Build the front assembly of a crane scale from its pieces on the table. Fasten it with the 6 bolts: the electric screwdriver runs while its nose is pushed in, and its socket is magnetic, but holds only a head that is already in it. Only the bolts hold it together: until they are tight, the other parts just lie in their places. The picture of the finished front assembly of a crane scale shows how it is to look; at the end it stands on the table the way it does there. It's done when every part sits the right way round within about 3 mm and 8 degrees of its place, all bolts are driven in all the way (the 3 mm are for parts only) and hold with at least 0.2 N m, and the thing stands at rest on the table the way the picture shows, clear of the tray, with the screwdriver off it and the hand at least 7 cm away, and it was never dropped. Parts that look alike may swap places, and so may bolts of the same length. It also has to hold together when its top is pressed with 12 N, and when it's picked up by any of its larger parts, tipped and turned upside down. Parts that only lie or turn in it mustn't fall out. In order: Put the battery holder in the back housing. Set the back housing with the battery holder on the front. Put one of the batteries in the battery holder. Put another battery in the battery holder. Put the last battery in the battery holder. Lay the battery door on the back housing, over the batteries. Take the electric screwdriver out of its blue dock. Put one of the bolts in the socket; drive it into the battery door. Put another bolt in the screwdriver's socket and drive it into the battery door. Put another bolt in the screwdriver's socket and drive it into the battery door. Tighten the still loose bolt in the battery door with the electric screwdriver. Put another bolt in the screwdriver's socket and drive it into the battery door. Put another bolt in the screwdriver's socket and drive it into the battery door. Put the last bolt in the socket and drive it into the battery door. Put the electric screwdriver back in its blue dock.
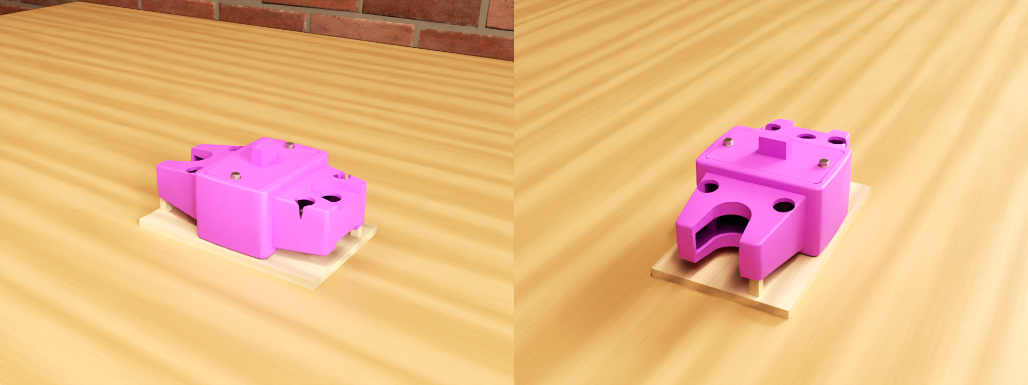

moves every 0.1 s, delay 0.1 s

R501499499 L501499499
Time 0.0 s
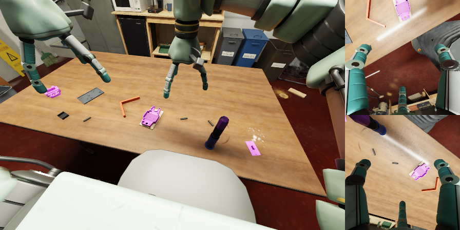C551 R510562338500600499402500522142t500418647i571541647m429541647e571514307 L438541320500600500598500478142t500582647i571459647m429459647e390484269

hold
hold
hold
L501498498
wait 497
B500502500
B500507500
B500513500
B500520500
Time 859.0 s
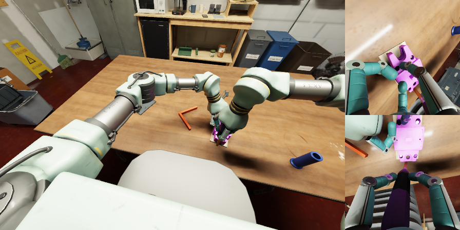C551 R550606312499600500555501417029t500478646i520512646m481510645e616541287 L564625340547585477582448477010t500500646i517490608m483491608e469565333

Rm501500500
hold
hold
hold
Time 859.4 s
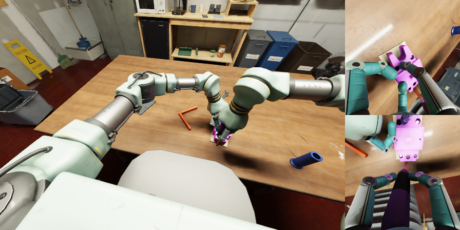C551 R554605312499600500555501417029t500478646i520512646m481510645e620540287 L568624340547585476582448476010t500500647i517490608m483491608e474564334

hold
hold
hold
hold
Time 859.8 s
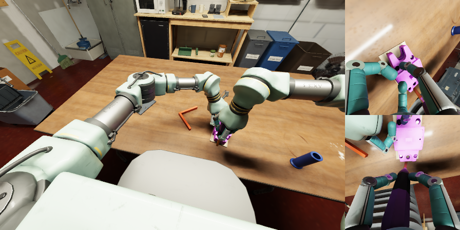C551 R554605312499600500555501417029t500478646i520512646m481510645e620540287 L568624340547585476582448476010t500500647i517490608m483491608e474564334

hold
hold
Rm500500501
Lt500499499
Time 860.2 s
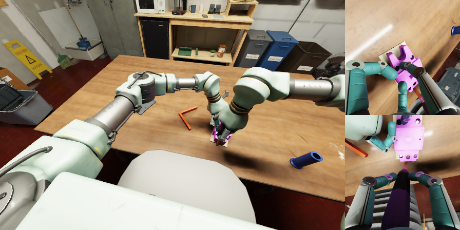C551 R554605312499600500555501417029t500478646i520512646m481510645e620540287 L568624340547585476582448476010t500500647i517490608m483491608e474564334

hold
Rm501500500
Rm501500499
hold
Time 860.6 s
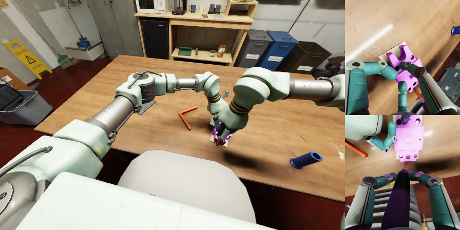C551 R550606312499600500555501417029t500478646i520512646m480510646e616541287 L564625340547585477582448477010t500500646i517490608m483491608e469565333

hold
hold
hold
Lt500499500
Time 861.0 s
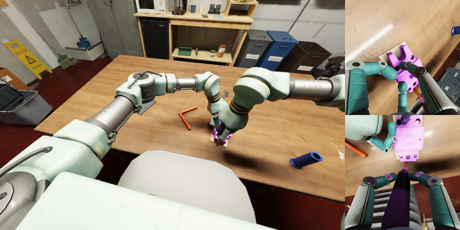C551 R550606312499600500555501417029t500478646i520512646m480510646e616541287 L564625340547585477582448477010t500500646i517490608m483491608e469565333

hold
Lt500498500
R500498499
R502498499m501500499
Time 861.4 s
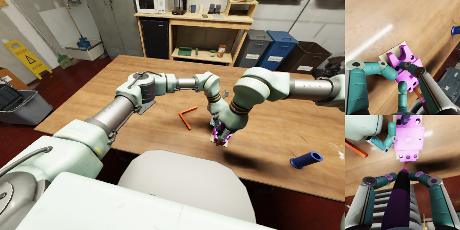C551 R550606312499600500555501417029t500478646i520512646m480510646e616541287 L564625340547585477582448477010t500500647i517490608m483491608e469565333

R504499499
R506500499 Lt500499500
R506500498
R505500498 L499503498
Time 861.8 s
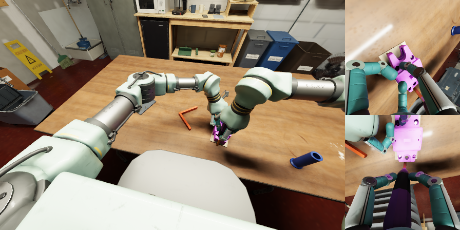C551 R555605312499600500555501417029t500478646i520512646m481510645e621540286 L568624340547585476582448476010t500500647i517490608m483491608e474564334

L499493498
Rm500500501 L500480499
R500499499 L499474503
L495475507t500501500
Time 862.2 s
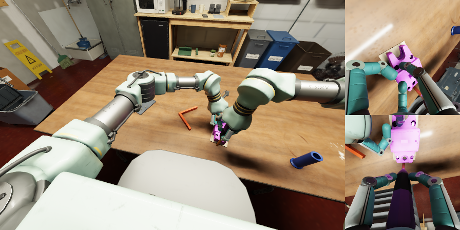C551 R553607311499600500556501417029t500478646i520512646m481510645e618541285 L564623340546585476583449477010t500499647i517490608m483491608e469564333

L487481514
L480481521
L477483524
L478485522
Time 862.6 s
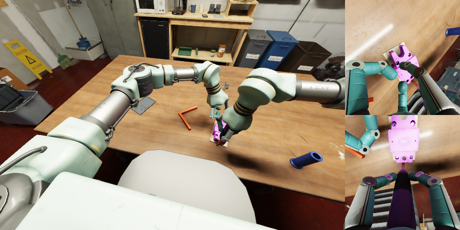C551 R553607311499600500555501417029t500478646i520512646m480510646e618541285 L559614346546585477583449477010t500500647i517490608m483491608e465558335

L485491513
hold
L498498500
R499499499
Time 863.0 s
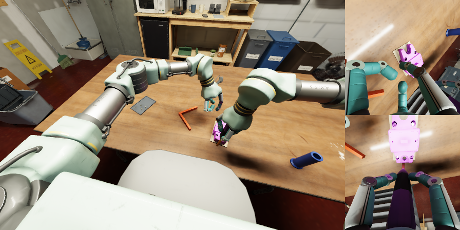C551 R557605311499600500555501417029t500478646i520512646m480510646e622540284 L559610351546585476582449476010t500500647i517490608m483491608e467555336

hold
hold
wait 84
R500500500
R500501500
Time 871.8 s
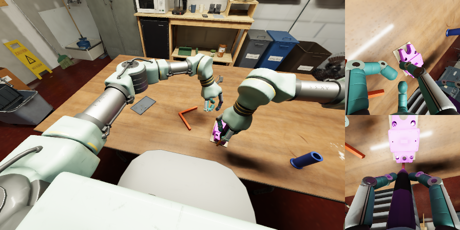C551 R553607311499600500556501417029t500478646i520512646m480510646e618541285 L555612351546585476583449477010t500500647i517490608m483491608e463556335

R501502500
R500503499
hold
Rt500501500
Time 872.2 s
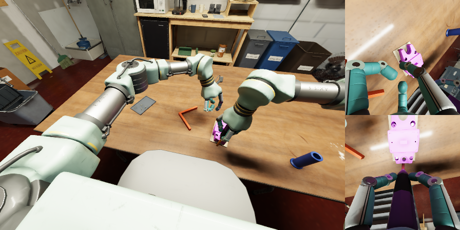C551 R553608311499600500555501417029t500478646i520512646m480510646e618542284 L555612351546585476583449477010t500500647i517490608m483491608e463556335

Rt500499500i502501501m499502500
Rt500505498i494497498m507497497
Rt500511496i487492494m514493494
Rt500515494i482489491m519490491
hold
Rm517491491
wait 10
Rt500514494i482490491m518491491
R499498499t500522488i473484482m527486482
R499494499t500526485i468481477m532483477
R499487499i468481476m532483476
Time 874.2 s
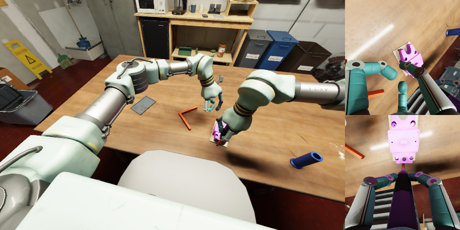C551 R553608311499600500555501417025t500480646i519511645m482509645e618542284 L555612351546585476583449477010t500500647i517490608m483491608e463556335

R498478499
R499467499
R501460499
R506457500
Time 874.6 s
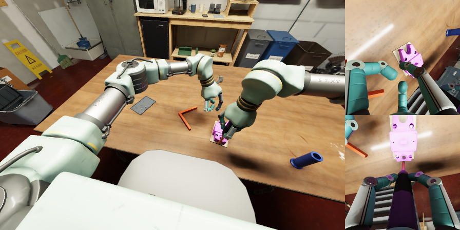C551 R553600311499600500556501417025t500480645i519511645m483509645e618538283 L554612350546585476583449477010t500500647i517490608m483491608e463556335

R512458502
R516463504
R515471505
R509482503
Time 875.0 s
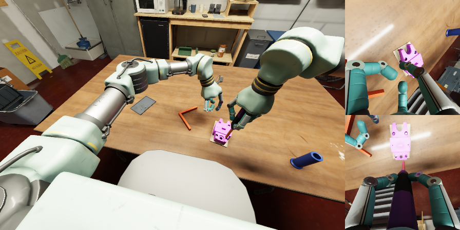C551 R558586312499600500555501417025t500481645i519511645m483509645e620529279 L555612351546585476583449477010t500500647i517490608m483491608e463556335

R503491501
hold
hold
R499498499
hold
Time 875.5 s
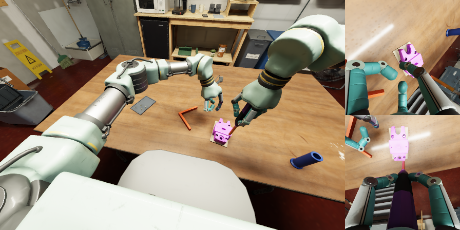C551 R560583313499600500556501417025t500481645i519511645m483509645e621527277 L555612351546585476583449477010t500500647i517490608m483491608e463556335

hold
hold
hold
hold
hold
Rm532484476
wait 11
Ri468480476
hold
hold
hold
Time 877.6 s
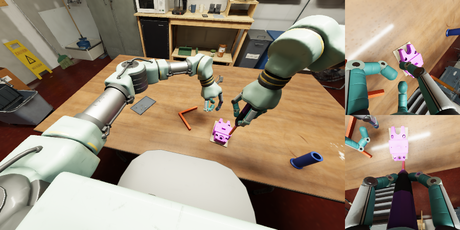C551 R560583313499600500556501417025t500481645i519511645m483509645e621527277 L555612351546585476583449477010t500500647i517490608m483491608e463556335

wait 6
Rm532485477
hold
hold
Ri467481476
Rm532484477
hold
hold
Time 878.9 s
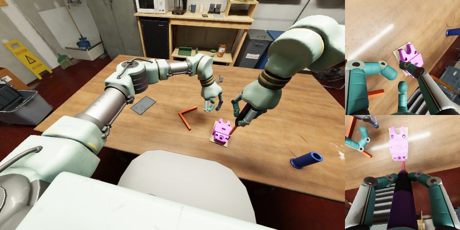C551 R560583313499600500556501417025t500481645i519511645m483509645e621527277 L555612351546585476583449477010t500500647i517490608m483491608e463556335

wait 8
Rt501525485
Rt501525485
Rt501525485
hold
hold
hold
hold
hold
hold
Rt501525486
Rt501525486
Rt501525485
Rt501525485
Rt501525485
Rt501525485
Rt501525485
Rt501525485
Rt501525486
Rt501525485i467481475
Rt501525485
Rt501525485
Rt501525486
Rt501525486
Rt501525485
Rt501525485
Rt501525485
Rt501525486
Rt501525486
Rt501525485
Rt501525485
Rt501525485
Rt501525485
Rt501525485
Rt501525486
Rt501525486
Rt501525486
Rt501525486i466482475
Rt501525486
Rt501524486
Rt501524486i467481475
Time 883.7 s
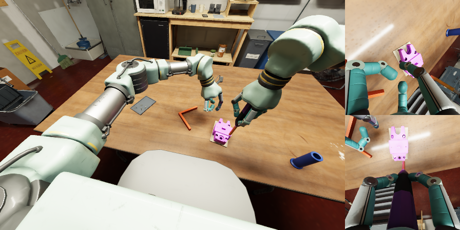C551 R560583313499600500556501417025t500481645i519512645m483509645e621527277 L555612351546585476583449477010t500500647i517490608m483491608e463556335

Rt501524486
Rt501524486
Rt501524486
Rt501524486
Rt501524486
Rt501524486
Rt501524486
Rt501524486
Rt501524486
Rt501524486
Rt501524486
Rt501524486i466481474
Rt501524486
Rt501524486
Rt501524486
Rt501524486
Rt501524486
Rt501524486
Rt501524486
Rt501524486
Rt501524486i466480474
Rt501524486
Rt501524486
Rt501524486
Rt501524486
Rt501524486
Rt501524486
Rt501524486
Rt501524486
Rt501524486
Rt501524486
Rt501524486
Rt501524486
Rt501524486
Rt501524486m532485477
Rt501524486
Rt501524486
Rt501524486i466480473
Rt501524486
Rt501524486
Rt501524486
Rt501524486
Rt501524486 Lt500501500i500500501m500500501
Rt501524486 Lt500514505i504498513m496498513
Rt501524486 Lt500541508i519489532m481488532
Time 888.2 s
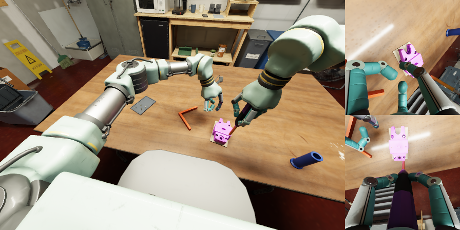C551 R560583313499600500556501417025t500481645i519511645m483509645e621527277 L555612351546585476583449477010t500500647i517490608m483491609e463556335

Rt501524486 Lt500562505i542476537m458475537
Rt501524486 Lt500566496i550472525m450471525
Rt501524486 Lt500544492i537479508m463479508
Rt501524486 Lt500523493i518490499m482490499
